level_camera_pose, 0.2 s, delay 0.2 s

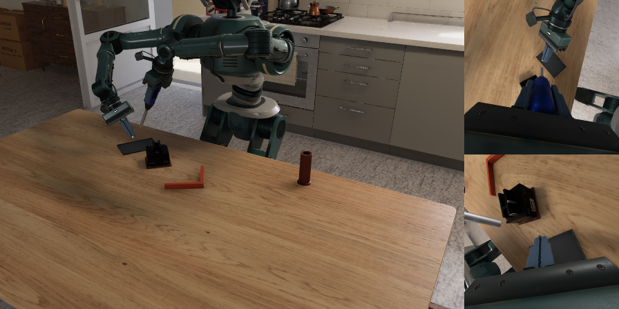R -389 713 1596, 51 83 -24, -86 46 -23, 2. L -288 533 1518, -39 88 27, 44 -8 89, 34. Base. Camera 1551, 0 45 89, 100 0 0
R403678649551583476414546477002 L428633630461588527544492589034 B500500500

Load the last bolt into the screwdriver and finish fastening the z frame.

R407674645570564468441526424000 L428633630461588527544492589000
